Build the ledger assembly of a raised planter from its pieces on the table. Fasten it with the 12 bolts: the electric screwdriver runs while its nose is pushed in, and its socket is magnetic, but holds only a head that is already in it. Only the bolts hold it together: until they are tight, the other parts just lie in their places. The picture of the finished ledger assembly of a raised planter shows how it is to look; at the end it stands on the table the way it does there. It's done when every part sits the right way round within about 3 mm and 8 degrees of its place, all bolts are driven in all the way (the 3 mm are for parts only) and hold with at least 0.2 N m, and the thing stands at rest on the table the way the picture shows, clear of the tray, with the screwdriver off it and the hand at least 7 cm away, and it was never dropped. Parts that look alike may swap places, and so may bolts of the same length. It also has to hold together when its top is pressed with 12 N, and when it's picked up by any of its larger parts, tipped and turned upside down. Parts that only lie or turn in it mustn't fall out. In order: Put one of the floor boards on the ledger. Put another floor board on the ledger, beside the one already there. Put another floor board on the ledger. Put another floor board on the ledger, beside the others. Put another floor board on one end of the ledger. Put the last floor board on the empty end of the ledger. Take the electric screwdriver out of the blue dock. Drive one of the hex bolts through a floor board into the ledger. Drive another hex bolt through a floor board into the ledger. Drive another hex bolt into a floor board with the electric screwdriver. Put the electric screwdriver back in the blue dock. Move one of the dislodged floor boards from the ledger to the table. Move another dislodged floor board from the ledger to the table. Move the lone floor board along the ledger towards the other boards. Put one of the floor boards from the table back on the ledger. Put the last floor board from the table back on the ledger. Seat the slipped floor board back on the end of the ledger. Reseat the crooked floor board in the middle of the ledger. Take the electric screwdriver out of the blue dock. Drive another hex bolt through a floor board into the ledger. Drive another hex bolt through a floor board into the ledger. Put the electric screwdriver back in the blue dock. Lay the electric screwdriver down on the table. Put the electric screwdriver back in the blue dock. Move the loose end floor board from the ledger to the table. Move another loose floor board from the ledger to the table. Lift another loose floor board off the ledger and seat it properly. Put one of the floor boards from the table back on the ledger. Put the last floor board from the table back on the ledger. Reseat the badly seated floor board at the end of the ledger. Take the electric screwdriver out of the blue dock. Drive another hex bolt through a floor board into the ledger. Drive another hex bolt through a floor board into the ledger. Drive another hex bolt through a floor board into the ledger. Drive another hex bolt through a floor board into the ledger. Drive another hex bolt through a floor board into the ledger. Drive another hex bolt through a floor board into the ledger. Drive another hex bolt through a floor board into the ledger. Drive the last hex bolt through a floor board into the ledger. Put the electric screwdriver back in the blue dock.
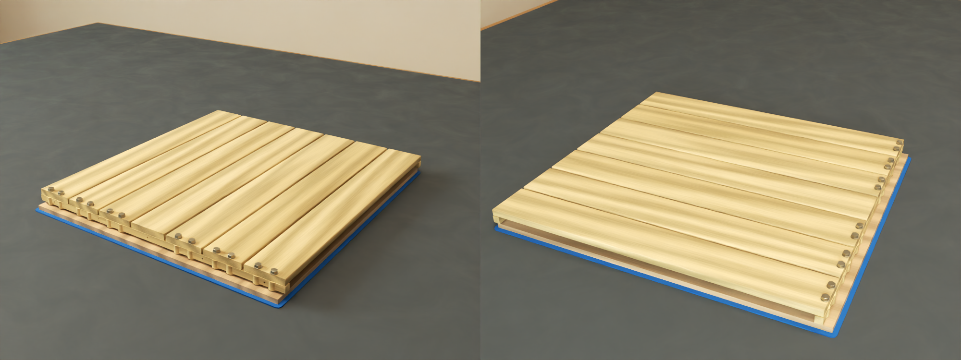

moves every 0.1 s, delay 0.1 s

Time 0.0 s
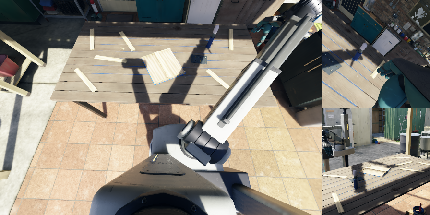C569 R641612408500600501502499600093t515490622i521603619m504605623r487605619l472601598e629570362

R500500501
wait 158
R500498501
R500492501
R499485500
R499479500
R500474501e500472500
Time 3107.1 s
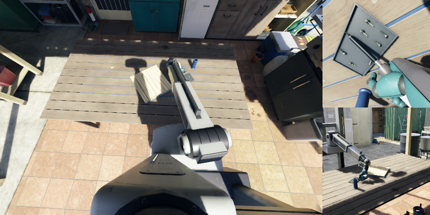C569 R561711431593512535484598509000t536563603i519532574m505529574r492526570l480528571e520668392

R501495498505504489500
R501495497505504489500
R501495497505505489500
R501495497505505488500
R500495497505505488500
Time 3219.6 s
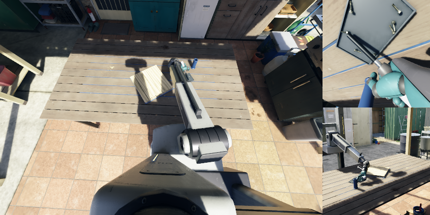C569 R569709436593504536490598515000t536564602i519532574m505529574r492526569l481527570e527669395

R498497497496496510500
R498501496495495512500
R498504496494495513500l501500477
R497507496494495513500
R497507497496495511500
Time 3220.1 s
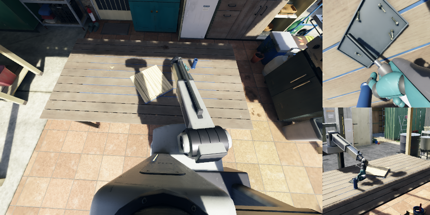C569 R566711434586526543469595504000t536564602i519532574m505529574r491526569l481527570e532662392

R499503499498497506500
hold
hold
R501500500
hold
Rr500503484
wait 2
Rl502501477
hold
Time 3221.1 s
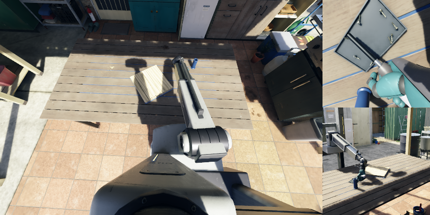C569 R566712434584531545464593502000t536564602i519532574m505529574r491526569l481527570e534661391

hold
hold
hold
hold
hold
hold
hold
hold
hold
Rl501500478
hold
Rr499502483
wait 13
R500500500
R500502500r500503484l502501477
R501504500
R501504500
R501503500
R500503501499500501500
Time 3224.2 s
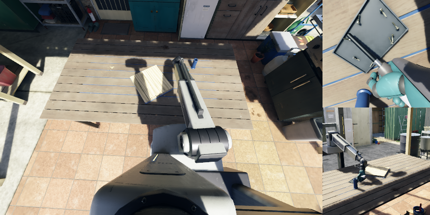C569 R566714434584531545464593502000t536564602i519532574m505529574r492526569l481527570e534663391

R501503501
R501502500
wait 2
Rl501500478
R501500500
hold
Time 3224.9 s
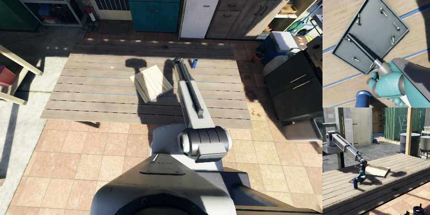C569 R566715434584532545464593501000t536564602i519532574m505529574r492526569l481527570e534663392

hold
Rr499502483
hold
hold
hold
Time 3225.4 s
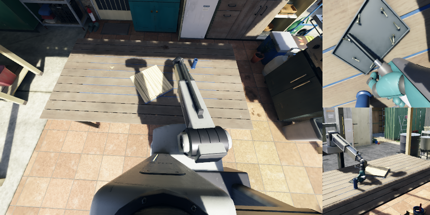C569 R566715434584532545464593501000t536564602i519532574m505529574r492526569l481527570e535663392

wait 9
Rl502501477
hold
R500500501r500503484
R501500502
R502499503
R502499503
R502500502
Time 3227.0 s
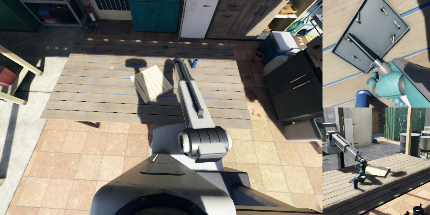C569 R567715435584532545464593501000t536564602i519532574m505529574r492526569l481527570e535663393

R502500502
R502499502l501500478
R502499502
R503499503
hold
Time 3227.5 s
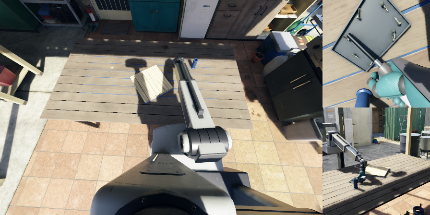C569 R568715436584532545464593501000t536564602i519532574m505529574r492526569l481527570e536663394

hold
Rr499502483
hold
R501500501
hold
hold
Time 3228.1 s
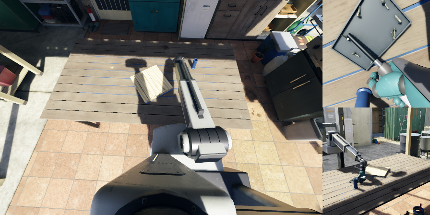C569 R568715437584532545464593501000t536564602i519532574m505529574r492526569l481527570e536664394

hold
R500499500
hold
hold
hold
Rl502501477
hold
hold
hold
Rr500503484
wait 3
